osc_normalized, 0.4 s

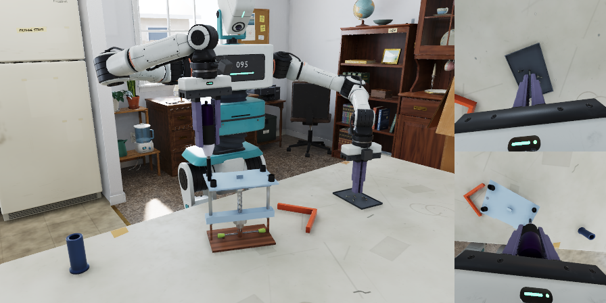R 477 -291 302, 1 1 -100, 6 -100 0, 37. L 473 289 40, 0 0 -100, 25 97 0, 6. Base. Camera 1287 -646 542, -85 43 -29, 46 89 -2

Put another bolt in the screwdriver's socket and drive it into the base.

[0.000, 0.000, 0.000, 0.000, 0.000, 0.000, 0.58, -0.003, 0.001, -0.108, 0.014, 0.005, 0.156, 0.85, 0.000, 0.000, 0.000]
